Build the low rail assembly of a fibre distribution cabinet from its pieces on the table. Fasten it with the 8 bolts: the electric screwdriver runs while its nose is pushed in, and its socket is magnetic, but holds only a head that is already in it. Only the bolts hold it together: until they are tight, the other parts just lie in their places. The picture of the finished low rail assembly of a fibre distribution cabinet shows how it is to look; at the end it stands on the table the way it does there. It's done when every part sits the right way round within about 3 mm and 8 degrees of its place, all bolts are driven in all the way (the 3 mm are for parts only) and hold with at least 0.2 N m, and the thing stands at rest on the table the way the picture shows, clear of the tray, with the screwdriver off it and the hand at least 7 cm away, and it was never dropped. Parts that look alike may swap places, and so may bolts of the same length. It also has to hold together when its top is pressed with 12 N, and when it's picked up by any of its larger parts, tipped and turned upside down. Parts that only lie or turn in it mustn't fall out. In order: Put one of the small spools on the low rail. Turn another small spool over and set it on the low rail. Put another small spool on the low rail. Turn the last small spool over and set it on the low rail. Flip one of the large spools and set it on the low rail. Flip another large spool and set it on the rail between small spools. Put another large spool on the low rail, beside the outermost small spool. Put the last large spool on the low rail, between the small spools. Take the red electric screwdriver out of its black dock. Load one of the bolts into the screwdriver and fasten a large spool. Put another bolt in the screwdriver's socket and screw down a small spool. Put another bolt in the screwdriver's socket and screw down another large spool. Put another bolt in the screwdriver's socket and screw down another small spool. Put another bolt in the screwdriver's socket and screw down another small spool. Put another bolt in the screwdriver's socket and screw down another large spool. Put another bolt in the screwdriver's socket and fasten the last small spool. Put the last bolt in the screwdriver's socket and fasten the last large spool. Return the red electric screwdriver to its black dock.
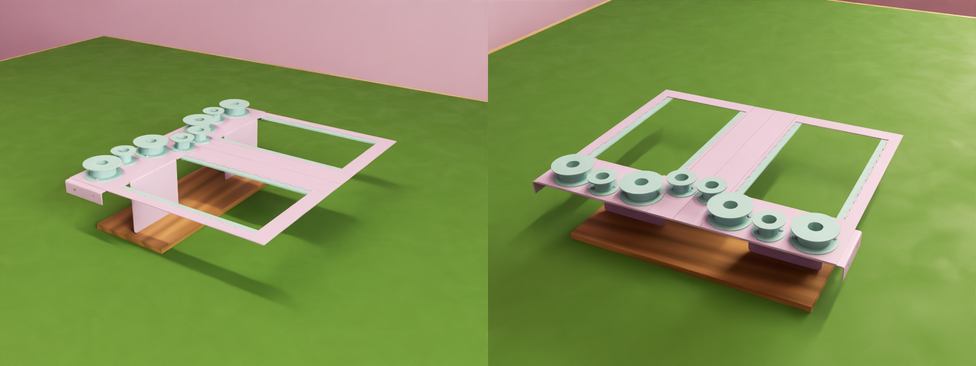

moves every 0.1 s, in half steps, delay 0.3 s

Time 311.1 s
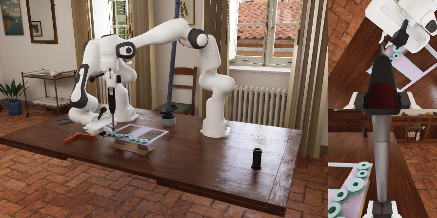C515 R436630630586519454453500412002e407527727 L437579630500600500484500599037e545513679

hold
R498500501 L500496500
R495502503 L500494500
R487500506 L502492499
R482500510 L502488499
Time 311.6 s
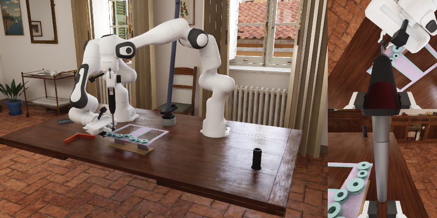C515 R436630630586519454453500412011e407527727 L437580630500600500484500599037e545513679

R475500517 L499488503500502500500
R469502526 L495490511500506500500
R461502539 L491498526500518500500
R457504554 L485506539500530500500
